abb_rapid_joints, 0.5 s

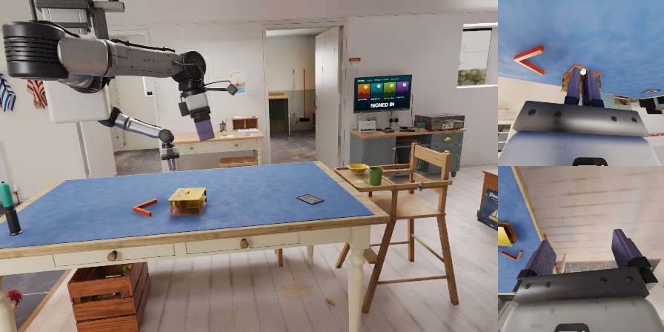R joints 73 102 -78 128 84 -76 37, 330 -499 453, 17 -3 -98, -17 -99 0, 94. L joints -2 61 -30 103 75 -60 104, 340 367 149, 1 -40 -92, 100 -5 4, 8. Torso joints 696. Base. Camera 126 -1354 587, 34 90 -26, 93 -37 -5
T_ROB_R: MoveAbsJ [73.1,102.0,-77.7,127.7,83.9,-76.4,36.8], vmax, fine, tool0;
T_ROB_R: g_MoveTo 94.0;
T_ROB_L: MoveAbsJ [-1.7,60.8,-30.2,103.0,75.4,-60.3,104.1], vmax, fine, tool0;
T_ROB_L: g_MoveTo 8.2;
Set_torso [696.1];
Set_base [0.0,0.0,0.0];

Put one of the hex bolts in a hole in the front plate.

T_ROB_L: MoveAbsJ [4.7,58.3,-37.1,107.3,66.2,-69.1,96.2], vmax, fine, tool0;
T_ROB_L: g_MoveTo 0.5;
